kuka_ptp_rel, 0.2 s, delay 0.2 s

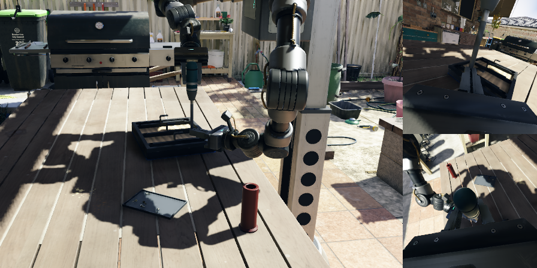R joints 80 -4 -103 105 -28 -23 -88, 352 237 283, 0 77 -64, 100 -1 -1, 36. L joints 15 50 -108 95 71 16 -136, 344 243 108, 81 -59 -3, -59 -81 0, 2. Torso joints 856. Base. Camera 407 1458 543, -7 -94 -34, -100 7 2

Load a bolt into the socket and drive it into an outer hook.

R: PTP_REL {A1 0.10, A2 -0.01, A3 0.10, A4 0.05, A5 -0.12, A6 0.02, A7 0.14}
R: GRIP(26.5)
L: GRIP(4.8)
